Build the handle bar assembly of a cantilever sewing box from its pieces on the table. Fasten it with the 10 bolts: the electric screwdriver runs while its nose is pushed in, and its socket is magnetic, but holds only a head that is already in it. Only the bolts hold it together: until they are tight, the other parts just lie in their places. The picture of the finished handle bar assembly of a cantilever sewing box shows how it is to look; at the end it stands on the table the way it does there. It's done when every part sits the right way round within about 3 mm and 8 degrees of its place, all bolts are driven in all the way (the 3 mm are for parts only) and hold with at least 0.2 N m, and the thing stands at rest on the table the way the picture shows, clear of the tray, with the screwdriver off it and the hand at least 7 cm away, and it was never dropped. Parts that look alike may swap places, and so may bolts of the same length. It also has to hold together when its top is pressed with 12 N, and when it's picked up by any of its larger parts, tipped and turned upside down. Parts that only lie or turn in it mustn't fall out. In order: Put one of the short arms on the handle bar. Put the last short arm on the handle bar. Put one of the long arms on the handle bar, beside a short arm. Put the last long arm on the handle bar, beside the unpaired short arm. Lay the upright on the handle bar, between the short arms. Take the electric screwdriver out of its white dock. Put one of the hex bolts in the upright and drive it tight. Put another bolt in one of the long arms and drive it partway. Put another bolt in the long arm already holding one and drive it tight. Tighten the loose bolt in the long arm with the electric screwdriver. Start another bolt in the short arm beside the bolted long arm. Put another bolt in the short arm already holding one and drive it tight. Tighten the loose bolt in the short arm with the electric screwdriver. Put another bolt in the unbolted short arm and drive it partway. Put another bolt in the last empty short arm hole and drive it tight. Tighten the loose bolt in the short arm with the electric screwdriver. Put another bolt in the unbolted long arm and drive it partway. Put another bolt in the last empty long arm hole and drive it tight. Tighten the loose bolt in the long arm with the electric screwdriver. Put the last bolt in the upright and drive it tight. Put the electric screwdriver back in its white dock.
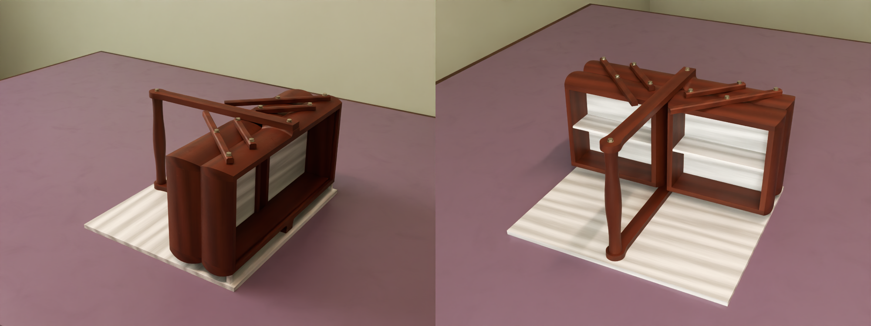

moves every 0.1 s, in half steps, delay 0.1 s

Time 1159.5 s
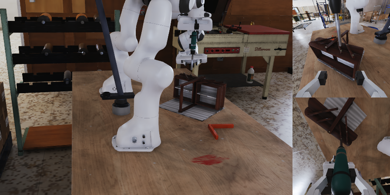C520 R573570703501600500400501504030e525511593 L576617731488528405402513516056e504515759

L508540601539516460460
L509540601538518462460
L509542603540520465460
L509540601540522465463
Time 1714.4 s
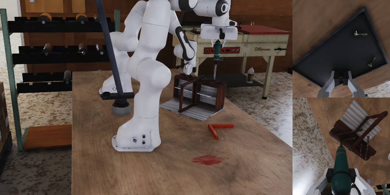C520 R603578678500600500400500504030e528509585 L587666822500600500542500591006e516535779

hold
R500512500
hold
hold
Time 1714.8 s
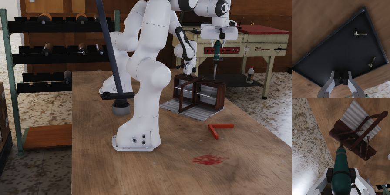C520 R603578678500600500400500504030e529509585 L587666822500600500542500591006e516535779

R498512500
hold
hold
R500512500
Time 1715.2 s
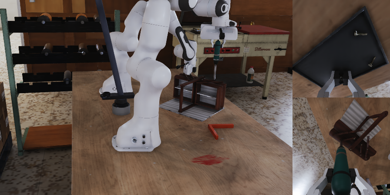C520 R603578678500600500400500504030e528509585 L587666822500600500542500591006e516535779

hold
hold
hold
hold
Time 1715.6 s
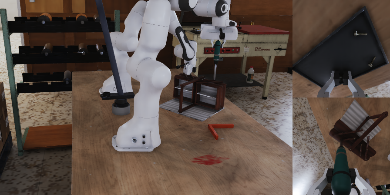C520 R603578678500600500400500503030e529509585 L587666822500600500542500591006e516535779

hold
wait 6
L498500500
L492498498
L486496497
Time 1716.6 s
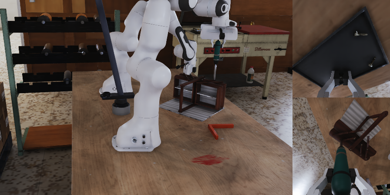C520 R603578678500600500400500504030e529509585 L587666822500600500542500591006e516535779

L484498498
L486502497
L492502498
L496500499500500500515
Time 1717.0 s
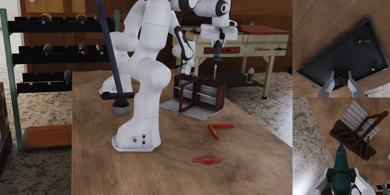C520 R603578678500600500400500504030e529509585 L584666821500600500542500591006e514534779

L500500500500500500506
hold
hold
hold
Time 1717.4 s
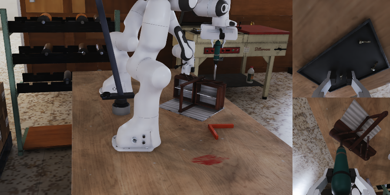C520 R603578678500600500400500504030e529509585 L584666821500600500542500591018e514534779

hold
L500498500
L500492500
L502482499500500500497
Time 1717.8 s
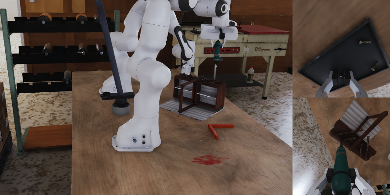C520 R603578678500600500400500504030e529509585 L584666821500600500542500591012e514533779

L512476495
L521476491500500500507
L523482491
L516490494
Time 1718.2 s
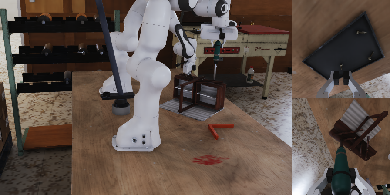C520 R603578678500600500400500504030e529509585 L587661820500600500542500591009e513531777

hold
hold
hold
hold
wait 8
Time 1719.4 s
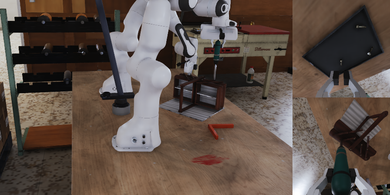C520 R603578678500600500400500504030e529509585 L588661819500600500542500591009e514531777

hold
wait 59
L500504500500498500500
L500512500500494500500
L500516500500494500500
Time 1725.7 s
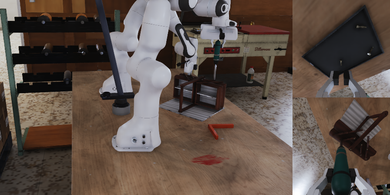C520 R603578678500600500400500504030e528509585 L588661819500600500541500591009e514531777

L500514498500496500500
L502510499
L500510498
L500508500
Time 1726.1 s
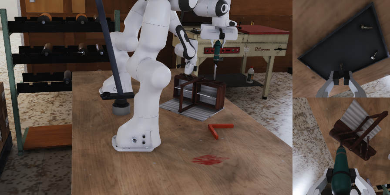C520 R603578678500600500400500504030e528509585 L589664819500600500538500592009e515533777

L500506500
L500506500
L500506500
L500504500
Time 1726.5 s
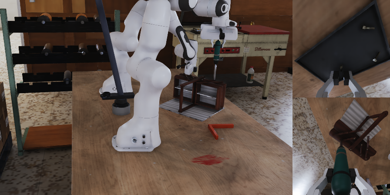C520 R603578678500600500400500504030e528509585 L588665819500600500538500592009e516534778

L500504500
L500504500
L500504500
L500502500
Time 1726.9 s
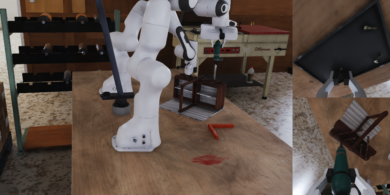C520 R603578678500600500400500504030e528509585 L588666819500600500538500592009e516535778

hold
L500502500
L500502500
hold
hold
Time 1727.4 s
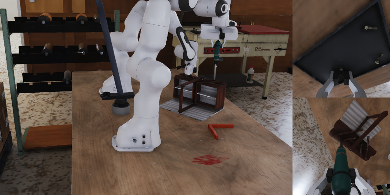C520 R603578678500600500400500504030e528509585 L588666819500600500538500592009e516535778

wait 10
L500500500500500500503
L500500500500500500503
L500500500500500500495
hold
hold
hold
hold
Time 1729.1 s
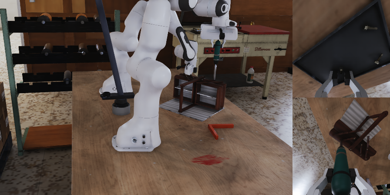C520 R603578678500600500400500504030e528509585 L588666819500600500538500592012e516535778

hold
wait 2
L498500500
L496500501
L495500503
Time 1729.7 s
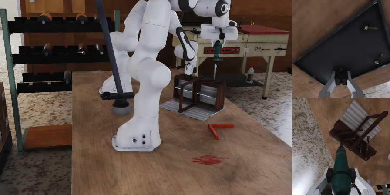C520 R603578678500600500400500504030e528509585 L588666819500600500538500592003e516535778

hold
L498500500500500500495
hold
L500500500
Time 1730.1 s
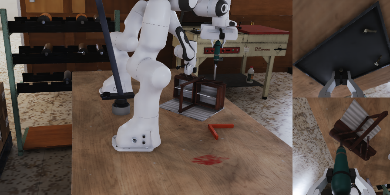C520 R603578678500600500400500504030e528509585 L588666819500600500538500592003e516535778

hold
hold
hold
hold
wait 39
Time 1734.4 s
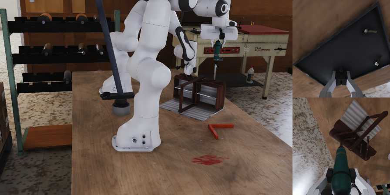C520 R603578678500600500400500504030e528509585 L588666819500600500538500592002e516535778

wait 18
R500506498 L500494500
R500498498 L500484500
R500480498 L501464494
R502460499 L504446483500498502500
R512434495 L509442455494492500500
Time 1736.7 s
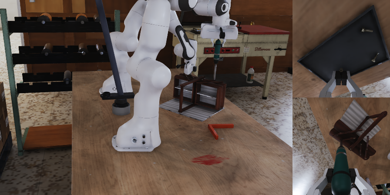C520 R603577678500600500400500504030e528509585 L588663819500600500538500592002e515532777

R522416493 L516456421487482501500
R528410488 L517466399479472503500
R528408486 L519466391472462505500
R528418486 L518464395466456506500
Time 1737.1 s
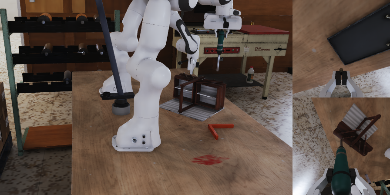C520 R607561676500600500400500504030e529509585 L590653804500600492526508596002e511525771

R525432490 L519466391463454509500
R517452492 L519466393462452513500
R510468494500498500500 L520464396463454515500
R505484497 L518464397463456517500
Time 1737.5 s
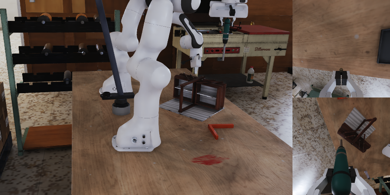C520 R612546674500600500400500505030e532511586 L594646781501595467492533594002e509521766

L518462395462456521500
L519462393461458523500
L521462394462460528500
L520462396462462530500
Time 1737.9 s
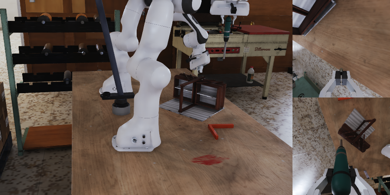C520 R613545673500600500400500504030e533511586 L598638759502583444457551574002e508520763

R500498500 L520462398461464531500
L520464398461466533500
L520462396460468535500
L520462396462470538500
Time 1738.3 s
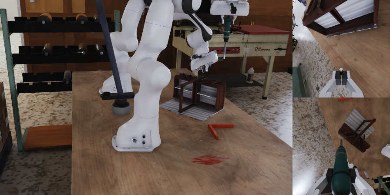C520 R613545673500600500400500504030e533511586 L602630737503566425428554544002e510520761

L522462396461474540500
L523460394461476542500
L522460396460478544500e522518503
L522458396463482542500
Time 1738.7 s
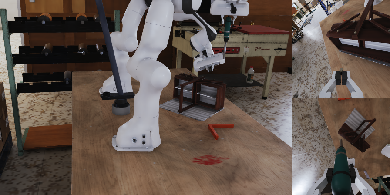C520 R613545673500600500400500504030e533511586 L607622715503544410408537515002e513522760

L520460398463486542500
L518464395468488537500
L517472399474492529500
L514488404483496516500
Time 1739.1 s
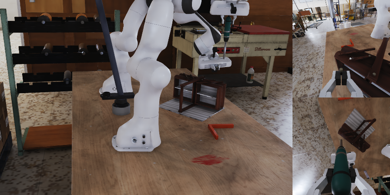C520 R613545673500600500400500504030e533511586 L611613693504521402400508498002e518526759

L509508416492496508500
L502518436
L502516461
L502510482500500500500
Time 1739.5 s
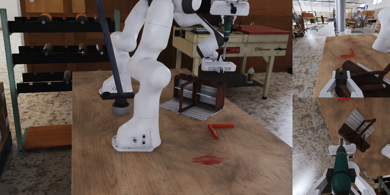C520 R613545673500600500400500504030e533511586 L612613675504514401400500496002e523529755

R500498500
L500502498
L500502500
hold
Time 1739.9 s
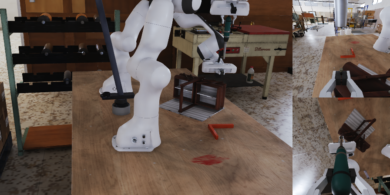C520 R613545673500600500400500504030e533511586 L613614673504514401400500496002e524531754

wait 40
R500504500
R500512500
R500526498
R500540498
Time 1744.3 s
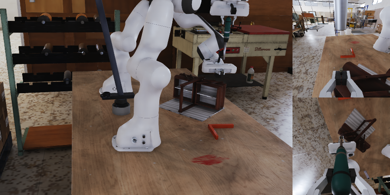C520 R613546673500600500400500504030e533511586 L613614673504514401400500496002e525531754

R500550498
R499552498
R499540498
R500524498
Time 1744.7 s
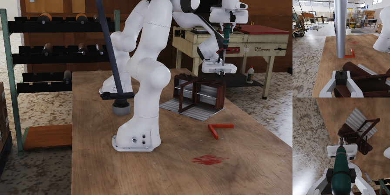C520 R613556673500600500400500504030e531510585 L613614673504514401400500496002e525531755

R500510500
hold
hold
hold
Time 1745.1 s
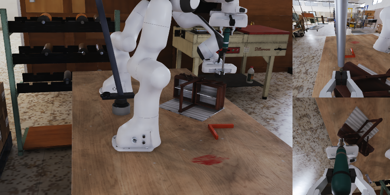C520 R613560673500600500400500504030e531510585 L613614673504514401400500496002e525531754

hold
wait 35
R500504500500512500500
R500510500500526500500
R500512500500536500500
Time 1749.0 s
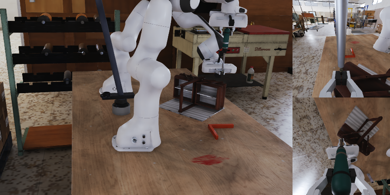C520 R613561673500600500400500510030e531510585 L613614673504514401400500496002e525531754

R500508500500538500500
R500506500500536500500
R500504500500536500500
R500504500500526500500
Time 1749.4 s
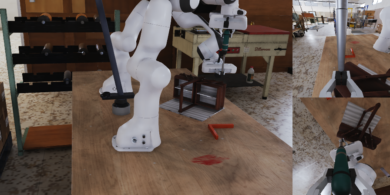C520 R613563673500600500407500537030e531510585 L613614673504514401400500496002e525531754

R500504500
R500504500500524500500 L500498500
R500502500500554500500
R500502500500550500500
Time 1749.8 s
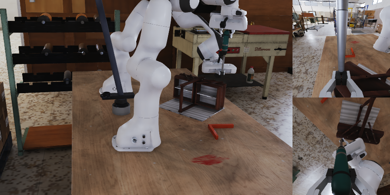C520 R613563673500600501416500555030e531510585 L613615673504514401400500496002e525531755

R500502500500494500500
R500504500500444500500
R500502500500424500500
R500504500500424500500
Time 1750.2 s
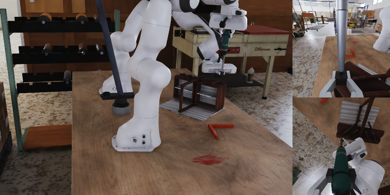C520 R612563673500600500411500545030e531510585 L613615673504514401400500496002e525531754

R500500500500424500500
R500500502500424500500
R500500500500424500500
R500502500500444500500
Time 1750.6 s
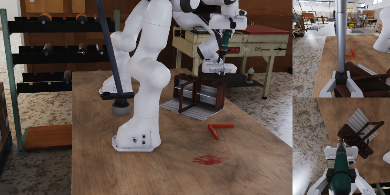C520 R613563673500600500401500489030e531510585 L613614673504514401400500496002e524531754

R499500498500500500500
R500500498500552500500
R500500500500574500500
R500500500500576502500
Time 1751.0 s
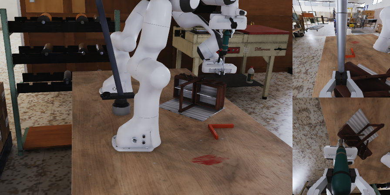C520 R612563673500600500400500491030e531510584 L613614673504514401400500496002e525531754

R500500500500576502500
R500500500500576500500
R500500500500576500500
R500500500500568500500
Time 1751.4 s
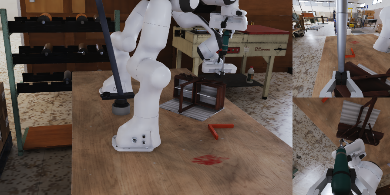C520 R613563673500600500415500553030e531510585 L613614673504514401400500496001e525531754

R500502500500540500500
hold
hold
hold
hold
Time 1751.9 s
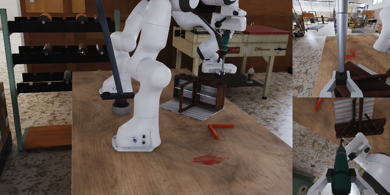C520 R612563673500600501431500572030e530510585 L613614673504514401400500496001e525531755

hold
hold
hold
hold
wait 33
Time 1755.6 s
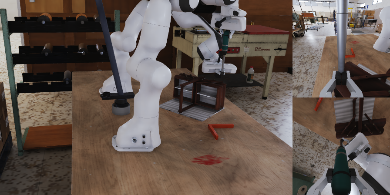C520 R613563673500600500431500572030e530510585 L613614673504514401400500496001e525531754

hold
hold
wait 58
L500500500500500500540
R500502500500476500500 L500500500500500500540
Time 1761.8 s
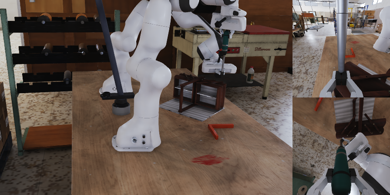C520 R613563673500600500431500572030e530510585 L613614673504514401400500496001e525531754

R500502500500444500500 L500498500500500500540
R500500500500426500500 L500498500500500500540
R502498500500424500500 L500500500500500500535
R502496500500426500500
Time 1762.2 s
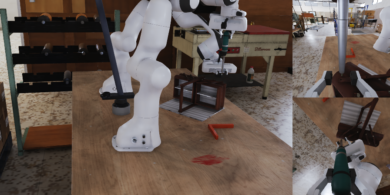C520 R613564673500600500407500538030e531510585 L613614673504514401400500496041e524530754

R500498500500440500500
R500496500500470500500
R500500498500492500500
R501510494
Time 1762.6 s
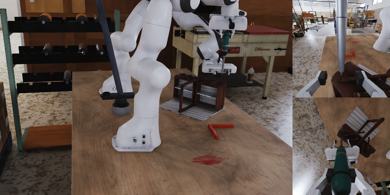C520 R613564673500600500400500504030e531510585 L613614673504514401400500496056e525531754

R503522486
R507534481
R507536481
R504528484
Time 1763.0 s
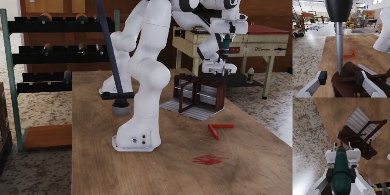C520 R614570670500600500400500504030e531510584 L613614673504514401400500496056e525531755

R502512492
R501502496
R500500498
hold
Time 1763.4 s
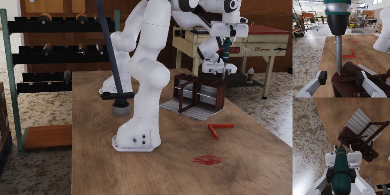C520 R614573668500600500400500504030e530509583 L613614673504514401400500496056e525531754

hold
hold
hold
hold
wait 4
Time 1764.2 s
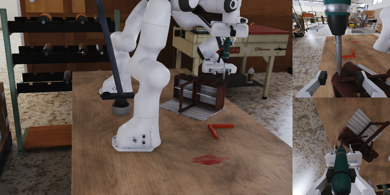C520 R614573668500600500400500504030e530509583 L613614673504514401400500496056e525531754

hold
hold
hold
hold
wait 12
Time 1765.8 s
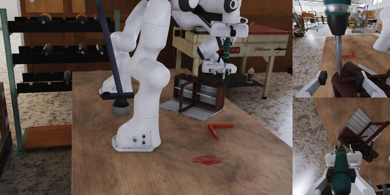C520 R614573668500600500400500504030e530509583 L613614673504514401400500496056e525531754

hold
hold
hold
hold
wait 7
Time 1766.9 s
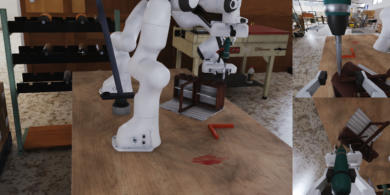C520 R614573668500600500400500504030e530509583 L613614673504514401400500496056e525531754

hold
hold
hold
hold
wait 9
